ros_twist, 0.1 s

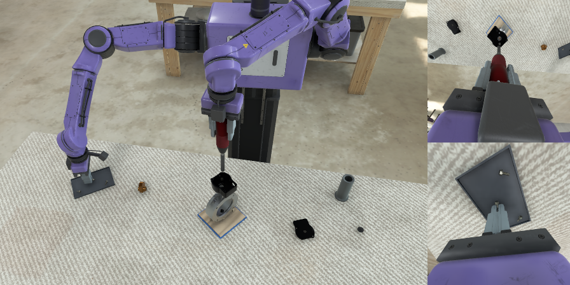R 416 -593 18, 1 -5 -100, 96 29 0, 3. L 490 -78 379, -1 0 -100, -17 -99 0, 35. Camera 1136 -5 1008, -69 -10 -72, -12 99 -3

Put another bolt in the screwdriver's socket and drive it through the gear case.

right_twist: {linear: {x: -0.002, y: 0.013, z: 0.099}, angular: {x: 0.00, y: 0.00, z: 0.00}}
right_gripper: {position: 0.000}
left_twist: {linear: {x: -0.089, y: 0.081, z: 0.057}, angular: {x: 0.00, y: 0.00, z: 0.00}}
left_gripper: {position: 0.000}
